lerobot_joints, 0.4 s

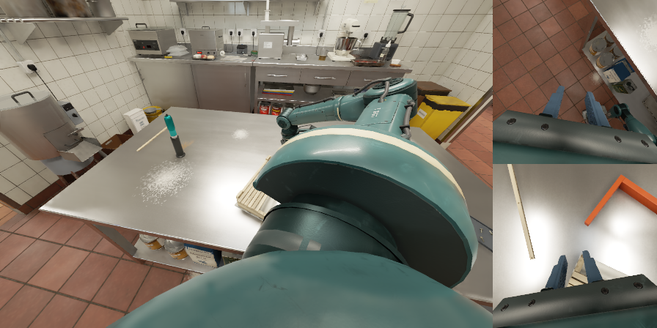R joints 64 101 -94 88 78 -75 -47, 204 -673 72, -28 -23 -93, -63 78 0, 30. L joints 120 75 -108 120 94 -72 20, 446 295 282, 38 -18 -91, -42 -91 0, 40. Torso joints 376. Base. Head -56 42. Camera 75 -70 550, 41 -62 -67, -83 -55 0
{"right_j1.pos": 64.1, "right_j2.pos": 101.4, "right_j3.pos": -93.5, "right_j4.pos": 88.3, "right_j5.pos": 78.4, "right_j6.pos": -74.9, "right_j7.pos": -47.2, "right_grip.pos": 27, "left_j1.pos": 120.5, "left_j2.pos": 75.2, "left_j3.pos": -108.4, "left_j4.pos": 119.5, "left_j5.pos": 93.9, "left_j6.pos": -72.3, "left_j7.pos": 19.8, "left_grip.pos": 37, "t1.pos": 376.0, "forward.pos": 0.0, "left.pos": 0.0, "turn_left.pos": 0.0, "pan.pos": -56.5, "tilt.pos": 42.1}

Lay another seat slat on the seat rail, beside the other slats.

{"right_j1.pos": 62.5, "right_j2.pos": 100.2, "right_j3.pos": -95.0, "right_j4.pos": 84.1, "right_j5.pos": 78.0, "right_j6.pos": -73.0, "right_j7.pos": -50.0, "right_grip.pos": 27, "left_j1.pos": 120.5, "left_j2.pos": 75.2, "left_j3.pos": -108.4, "left_j4.pos": 119.5, "left_j5.pos": 93.9, "left_j6.pos": -72.3, "left_j7.pos": 19.8, "left_grip.pos": 37, "t1.pos": 376.0, "forward.pos": 0.0, "left.pos": 0.0, "turn_left.pos": 0.0, "pan.pos": -56.5, "tilt.pos": 42.1}
